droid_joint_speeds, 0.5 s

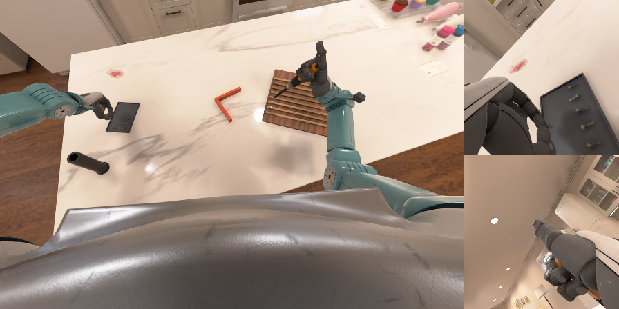R joints 29 12 13 67 125 -91 -14, 484 -202 238, -36 90 25, 85 20 48, 0, tips 67 94 79, 22 38 64, 5 34 56. L joints 80 67 -102 85 51 -33 55, 549 453 34, 0 0 -100, -98 -18 0, 0, tips 18 -39 106, 19 -52 108, 7 -45 63. Torso joints 281. Base. Head -4 68. Camera 136 -4 550, 37 -3 -93, -7 -100 0

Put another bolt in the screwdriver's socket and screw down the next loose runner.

[-0.02, -0.01, -0.09, 0.18, -0.10, 0.01, -0.03, 1.00, 0.000, 0.000, 0.000, 0.000, 0.000, 0.000, 0.000, 0.000, 0.000, 0.05, 0.02, -0.09, 0.08, 0.01, 0.07, -0.03, 1.00, 0.000, 0.000, 0.000, 0.000, 0.000, 0.000, 0.000, 0.000, 0.000, 0.002, 0.000, 0.000, 0.000, 0.00, 0.00]
